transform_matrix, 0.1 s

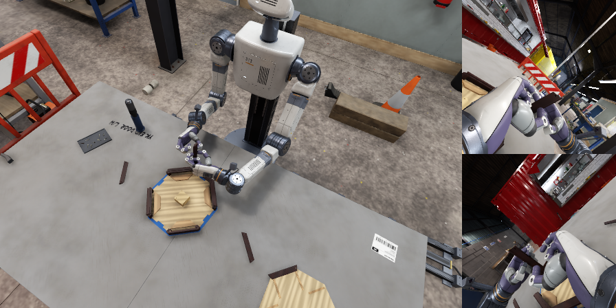R 588 -74 190, 57 82 0, 81 -56 17, 19, tips 17 23 107, 17 71 108, 6 43 74, -10 40 66, -21 39 60. L 592 -61 205, -57 -82 0, -81 57 -17, 7, tips 18 -31 107, 18 -61 107, 6 -45 63, -10 -43 56, -22 -42 51. Base. Camera 1018 304 1048, -49 -22 -84, -48 88 5
right matrix: -0.141 0.809 0.571 0.588 0.100 -0.562 0.821 -0.074 0.985 0.173 -0.002 0.190; gripper: 0.019; thumb: 0.017 0.023 0.107; index: 0.017 0.071 0.108; middle: 0.006 0.043 0.074; ring: -0.010 0.040 0.066; little: -0.021 0.039 0.060
left matrix: -0.144 -0.806 -0.574 0.592 0.097 0.566 -0.819 -0.061 0.985 -0.173 -0.003 0.205; gripper: 0.007; thumb: 0.018 -0.031 0.107; index: 0.018 -0.061 0.107; middle: 0.006 -0.045 0.063; ring: -0.010 -0.043 0.056; little: -0.022 -0.042 0.051
base: 0.000 0.000 0.000

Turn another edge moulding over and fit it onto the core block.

right matrix: -0.159 0.825 0.542 0.592 0.084 -0.536 0.840 -0.068 0.984 0.179 0.016 0.190; gripper: 0.020; thumb: 0.016 0.022 0.107; index: 0.016 0.071 0.108
left gripper: 0.000; thumb: 0.018 -0.034 0.105; index: 0.019 -0.058 0.106; ring: -0.011 -0.042 0.056; little: -0.021 -0.041 0.051
